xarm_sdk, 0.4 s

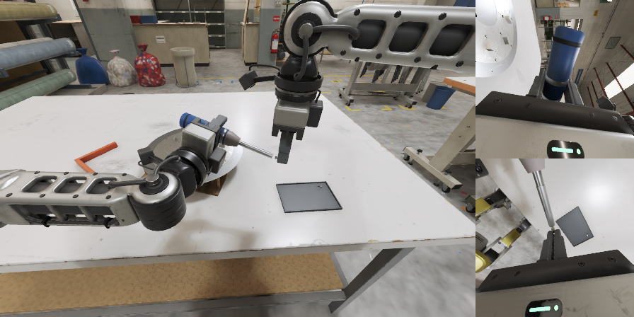R 417 -118 169, 0 0 -100, 93 -37 0, 2. L 490 8 194, 93 -38 0, -9 -23 97, 34. Base. Head -4 38. Camera 126 -6 396, 78 -6 -62, -7 -100 0
right.set_servo_cartesian([416.6, -117.8, 169.5, -179.8, -0.1, 68.3])
right.set_gripper_position(13)
left.set_servo_cartesian([490.5, 7.9, 194.4, 90.3, -14.1, 67.9])
left.set_gripper_position(260)
base.move(0.0, 0.0, 0.0)
head.move(-4.1, 38.1)

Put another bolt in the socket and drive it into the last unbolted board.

right.set_servo_cartesian([419.6, -111.2, 172.3, -179.9, -0.2, 68.3])
right.set_gripper_position(4)
left.set_servo_cartesian([490.5, 7.7, 195.2, 90.3, -14.1, 67.9])
left.set_gripper_position(0)
